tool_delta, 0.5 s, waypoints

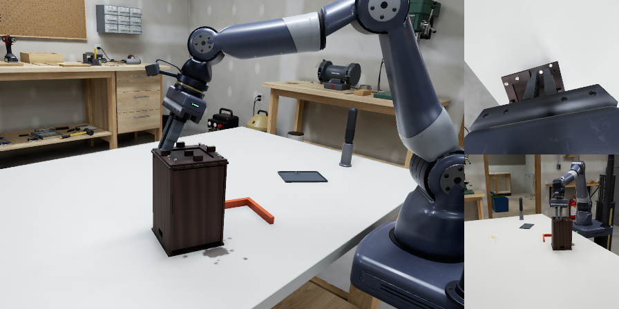R -128 222 779, -35 93 -13, -46 -4 89, 12. Base. Camera 436, 2 29 96, 100 -6 0

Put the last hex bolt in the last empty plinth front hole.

R506501484500500500500 B500500500
